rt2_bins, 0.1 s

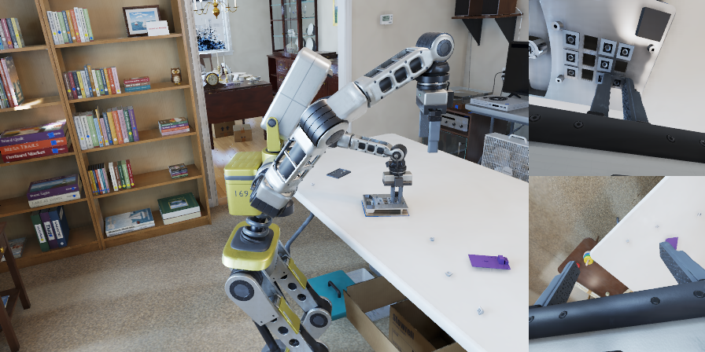R 442 -231 1277, 1 0 -100, -1 100 0, 110. L 455 423 810, 0 -1 -100, 100 7 0, 17. Base. Camera 261 -1206 1580, -20 91 -37, 98 19 -8

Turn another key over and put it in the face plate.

0 128 128 128 128 128 128 0 128 128 128 128 128 128 225 128 128 128
